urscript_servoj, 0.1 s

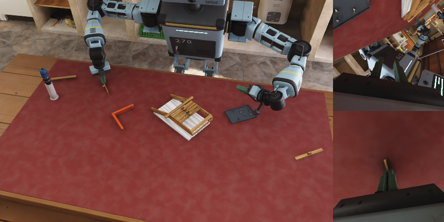R joints 102 101 -98 121 -100 67 -14, 309 -509 17, 0 0 -100, -59 81 0, 3. L joints 104 68 -89 92 -27 97 -160, 385 295 168, -56 -77 -30, 33 -54 77, 30. Torso joints 374. Base. Camera 1556 206 1241, -65 -17 -74, -22 97 -3
servoj([1.7861, 1.7577, -1.7112, 2.1032, -1.7516, 1.1730, -0.2482]) # right
rq_move(249) # right
servoj([1.8118, 1.1918, -1.5518, 1.6044, -0.4758, 1.6859, -2.7993]) # left
rq_move(186) # left
set_torso([0.374])
set_base([0.000, 0.000, 0.0000])

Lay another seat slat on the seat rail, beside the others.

servoj([1.7892, 1.7633, -1.7018, 2.1080, -1.7452, 1.1837, -0.2510]) # right
rq_move(255) # right
servoj([1.8154, 1.1872, -1.5507, 1.6100, -0.4776, 1.6801, -2.7837]) # left
